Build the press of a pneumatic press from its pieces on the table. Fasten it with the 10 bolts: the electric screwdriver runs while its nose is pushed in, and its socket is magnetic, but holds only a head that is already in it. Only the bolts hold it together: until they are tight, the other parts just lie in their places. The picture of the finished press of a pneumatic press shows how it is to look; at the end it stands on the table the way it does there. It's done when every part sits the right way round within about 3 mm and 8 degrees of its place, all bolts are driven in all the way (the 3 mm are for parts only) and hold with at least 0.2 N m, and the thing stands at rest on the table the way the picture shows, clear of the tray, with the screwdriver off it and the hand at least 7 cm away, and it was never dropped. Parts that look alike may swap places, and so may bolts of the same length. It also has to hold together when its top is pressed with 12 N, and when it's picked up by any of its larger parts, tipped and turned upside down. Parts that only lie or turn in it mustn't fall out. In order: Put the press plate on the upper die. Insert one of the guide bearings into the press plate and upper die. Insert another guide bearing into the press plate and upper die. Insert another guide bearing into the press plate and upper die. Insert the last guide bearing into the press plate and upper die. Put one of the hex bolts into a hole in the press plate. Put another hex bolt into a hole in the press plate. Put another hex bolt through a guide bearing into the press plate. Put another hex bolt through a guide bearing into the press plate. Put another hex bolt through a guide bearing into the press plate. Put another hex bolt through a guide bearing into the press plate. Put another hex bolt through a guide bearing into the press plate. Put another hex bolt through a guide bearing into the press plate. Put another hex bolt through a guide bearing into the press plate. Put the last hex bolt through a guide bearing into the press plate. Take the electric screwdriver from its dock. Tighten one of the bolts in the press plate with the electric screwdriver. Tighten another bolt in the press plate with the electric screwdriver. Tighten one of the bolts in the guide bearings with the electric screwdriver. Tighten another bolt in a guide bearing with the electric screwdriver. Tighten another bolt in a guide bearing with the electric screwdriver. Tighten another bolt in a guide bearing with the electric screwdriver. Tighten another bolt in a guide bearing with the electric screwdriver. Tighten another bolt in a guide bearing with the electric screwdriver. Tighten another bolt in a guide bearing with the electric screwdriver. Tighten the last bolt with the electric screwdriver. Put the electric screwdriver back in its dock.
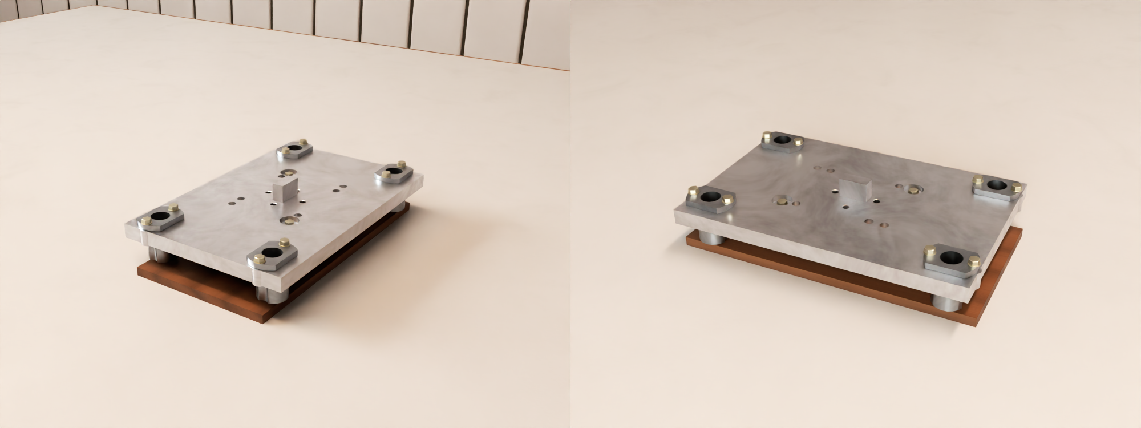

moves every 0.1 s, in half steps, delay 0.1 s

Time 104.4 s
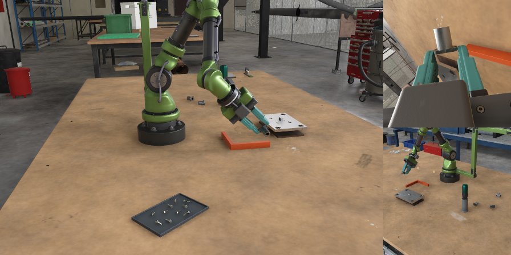C518 R553587509571568520430570510029e511489548

R549494547542534497500
R548492550542532497500
R548494550543532496500
R549498549545530495500
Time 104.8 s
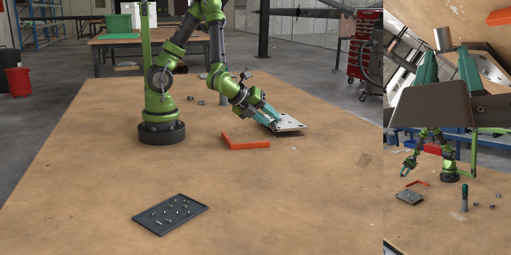C518 R564586519577560522439562549029e513490555

R549500549546528497500
R550498551546528497500
R552498550546528497500
R552498550547526499500
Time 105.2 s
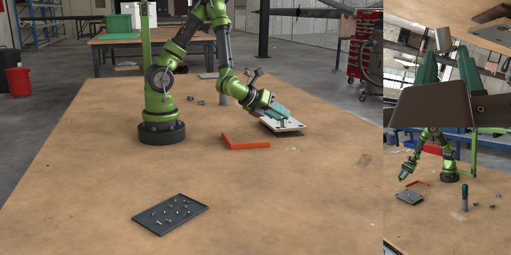C518 R575585531583550523454540579029e516493561

R551500549547524499500
R551504547549524498500
R546506546546520497500
R541506544542518498500
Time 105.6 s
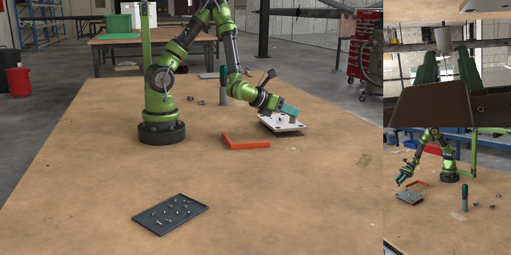C518 R586586542588541524470508595029e519496566

R534508538538516498500
R531508531532512498500e519522516
R527510524525508499500
R519512521522506500500
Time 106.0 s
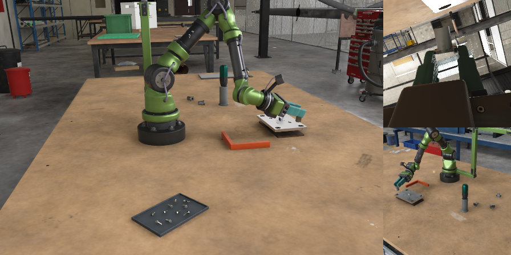C518 R594588549591533525481482596029e523501569

R513514512515506500500
R509516505
R503512503502500499500
R500508500502500499500
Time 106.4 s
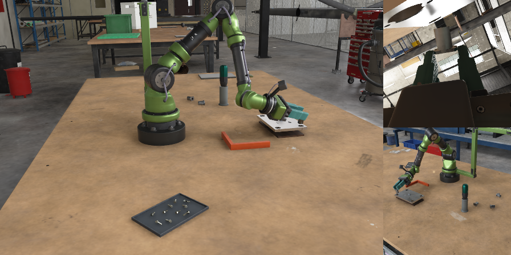C518 R596590552592531525484473595029e526504571

hold
hold
R500500500
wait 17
R500502500
R502506499
R502508499
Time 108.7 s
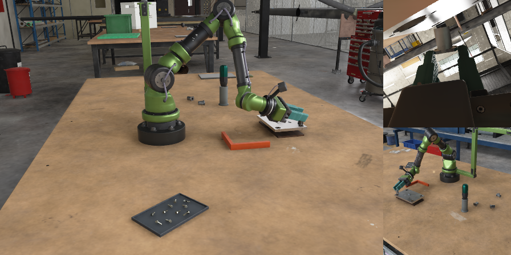C518 R596592552592530525484472595029e528505571

hold
R499504498
R500504496
hold
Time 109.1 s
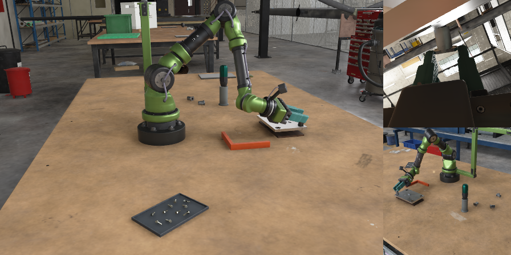C518 R596593551592530525484472595029e529507571

R499502498
R498500501490500497500
R497500503479500495500
R498500505473502496500
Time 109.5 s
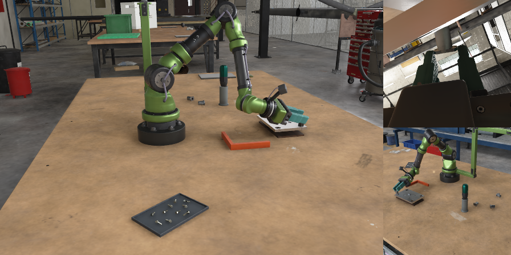C518 R597593551592530525483473595029e529507571

R498500505473500496500
R498500505475500497500
R500502504480500497500
R501504502487500499500
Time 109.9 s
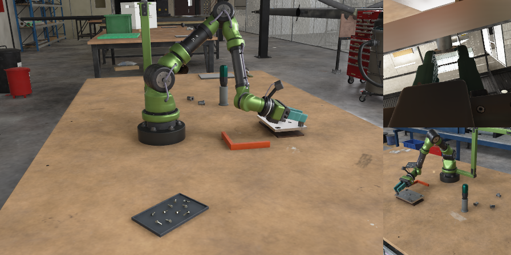C518 R596593553593531518483494598029e527507577

R500504500
R499504498
hold
hold
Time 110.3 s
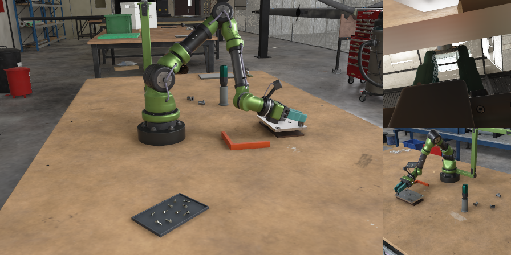C518 R596594553593532516483500598029e527508578

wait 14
R500502500
R500506500
R502510499499500503500
R502510499499500509500
